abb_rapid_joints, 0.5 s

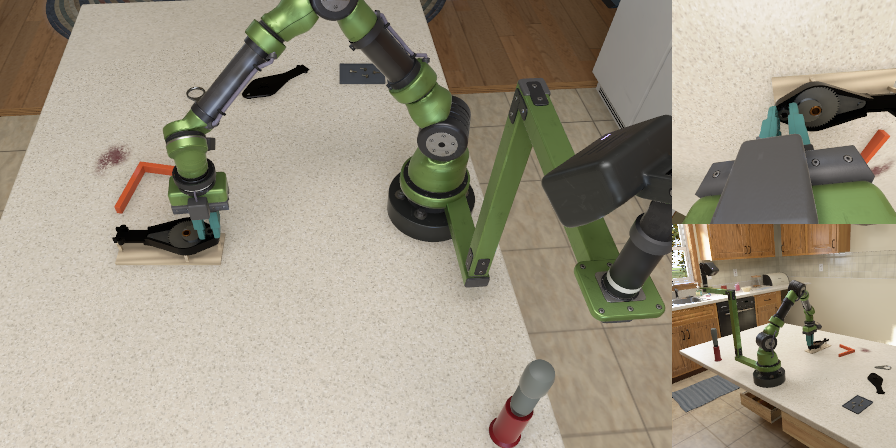R joints 17 36 34 101 -41 60 -80, 428 68 61, 0 0 -100, 100 4 0, 16. Camera 249 765 891, -5 -64 -77, -100 8 0
MoveAbsJ [16.8,35.8,34.0,100.7,-40.5,59.9,-80.4], vmax, fine, tool0;
g_MoveTo 16.2;

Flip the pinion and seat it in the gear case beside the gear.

MoveAbsJ [17.2,35.0,34.3,100.5,-40.2,60.9,-81.3], vmax, fine, tool0;
g_MoveTo 0.2;
